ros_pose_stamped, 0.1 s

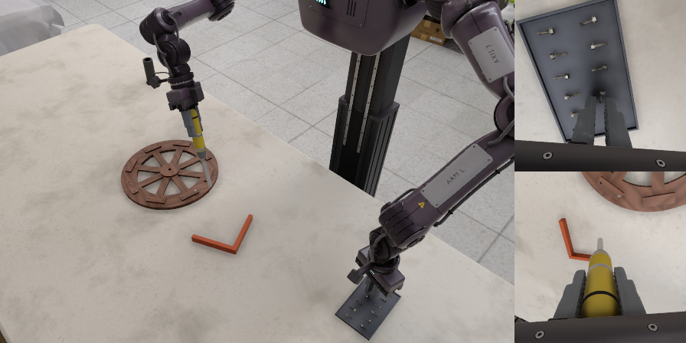R 434 -204 998, 14 43 -89, -86 -40 -32, 29. L 373 374 785, 0 0 -100, -27 -96 0, 9. Base. Camera 950 569 1739, -50 -51 -70, -71 70 -1
right_pose: {position: {x: 0.4345, y: -0.2036, z: 0.9982}, orientation: {x: -0.834, y: 0.501, z: 0.052, w: 0.225}}
right_gripper: {position: 0.0295}
left_pose: {position: {x: 0.3730, y: 0.3741, z: 0.7851}, orientation: {x: -0.991, y: 0.134, z: 0.000, w: 0.002}}
left_gripper: {position: 0.0093}
base: {forward: 0.0000, left: 0.0000, turn_left: 0.000}

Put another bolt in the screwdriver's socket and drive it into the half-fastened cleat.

right_pose: {position: {x: 0.4343, y: -0.2035, z: 0.9991}, orientation: {x: -0.834, y: 0.501, z: 0.053, w: 0.226}}
right_gripper: {position: 0.0001}
left_pose: {position: {x: 0.3728, y: 0.3734, z: 0.7794}, orientation: {x: -0.990, y: 0.141, z: 0.000, w: 0.002}}
left_gripper: {position: 0.0097}
base: {forward: 0.0000, left: 0.0001, turn_left: 0.000}
